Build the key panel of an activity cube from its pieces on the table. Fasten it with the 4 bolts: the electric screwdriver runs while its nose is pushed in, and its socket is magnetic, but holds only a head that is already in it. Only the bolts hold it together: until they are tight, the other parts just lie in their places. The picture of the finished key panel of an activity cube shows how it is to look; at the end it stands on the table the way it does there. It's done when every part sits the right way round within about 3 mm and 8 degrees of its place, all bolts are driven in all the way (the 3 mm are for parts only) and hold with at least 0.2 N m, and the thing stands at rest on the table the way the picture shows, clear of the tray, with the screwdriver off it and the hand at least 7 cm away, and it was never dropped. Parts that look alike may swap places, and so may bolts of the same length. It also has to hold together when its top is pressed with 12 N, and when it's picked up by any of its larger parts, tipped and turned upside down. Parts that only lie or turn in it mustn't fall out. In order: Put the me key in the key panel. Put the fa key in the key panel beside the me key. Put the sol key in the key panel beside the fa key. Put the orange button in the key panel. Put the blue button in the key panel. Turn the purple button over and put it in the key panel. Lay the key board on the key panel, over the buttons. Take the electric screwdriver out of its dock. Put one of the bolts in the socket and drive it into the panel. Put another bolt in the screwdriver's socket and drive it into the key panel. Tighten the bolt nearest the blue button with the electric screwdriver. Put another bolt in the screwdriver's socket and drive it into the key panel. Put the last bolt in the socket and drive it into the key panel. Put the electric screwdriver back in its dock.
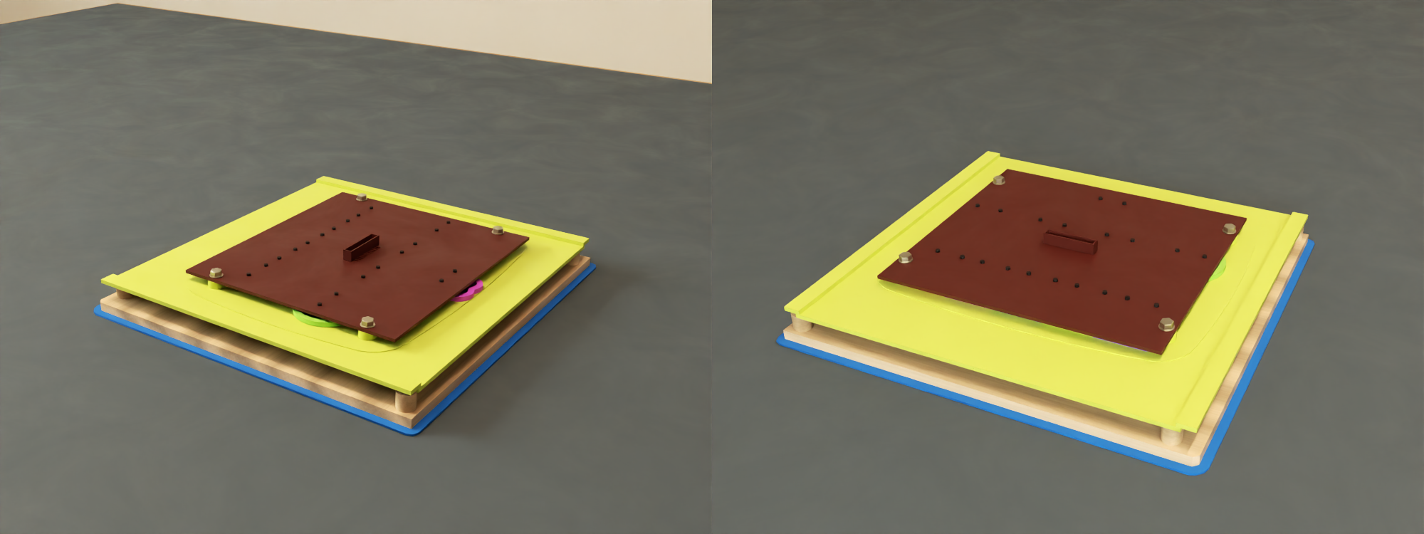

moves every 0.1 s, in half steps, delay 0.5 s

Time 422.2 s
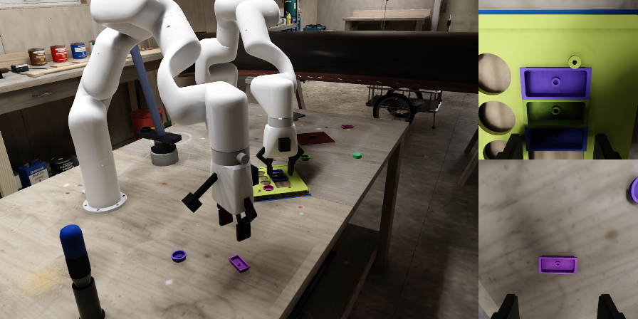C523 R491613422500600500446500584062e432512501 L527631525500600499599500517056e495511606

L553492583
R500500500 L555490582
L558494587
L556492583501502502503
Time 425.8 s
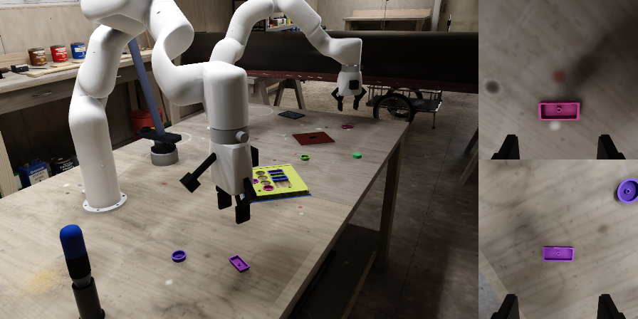C523 R491606423500600500446500584062e428510502 L613620656500600500599500514061e520512634

R492520498502502503500e502500487
R486536496504502507500e500500472
R486544496504502507500e497500463
R486548499504502507500e494498457
R487546501e487498454
R492538502503500501500e480496454
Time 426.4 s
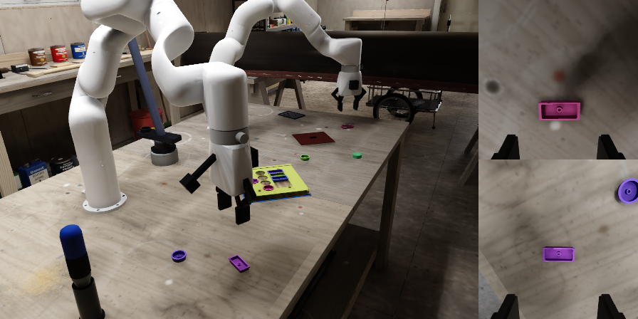C523 R491608423499600500446499584062e429510501 L613620656500600500599500514061e519512634

R502528503e476496456
R506516503500500496500e472494461
R513504502498498492500e469492467
R514496501496498493500e471494475
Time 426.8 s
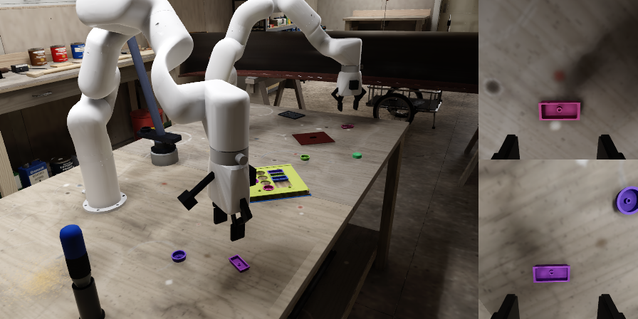C523 R488618422494600503447494585062e428510492 L613620656500600500599500514061e519512634

R515494503496498493500e474494480
R513490499496498493500
R506494499e487498494
hold
